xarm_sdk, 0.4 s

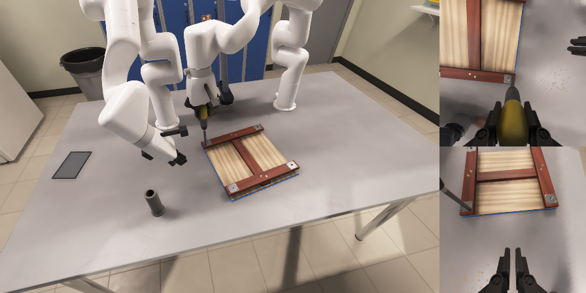R 445 -279 127, -5 54 -84, 100 9 -1, 8. L 307 -165 216, 0 -2 -100, 31 -95 2, 34. Camera 940 -231 658, -69 14 -71, 22 98 -2
right.set_servo_cartesian([445.1, -278.8, 127.2, -179.6, -32.6, 95.1])
right.set_gripper_position(76)
left.set_servo_cartesian([307.1, -165.0, 216.0, 179.1, 0.3, 17.9])
left.set_gripper_position(326)

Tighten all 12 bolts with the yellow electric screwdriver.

right.set_servo_cartesian([445.0, -278.9, 127.2, -179.6, -32.6, 95.1])
right.set_gripper_position(86)
left.set_servo_cartesian([307.3, -164.6, 221.7, 179.5, 0.3, 17.9])
left.set_gripper_position(0)
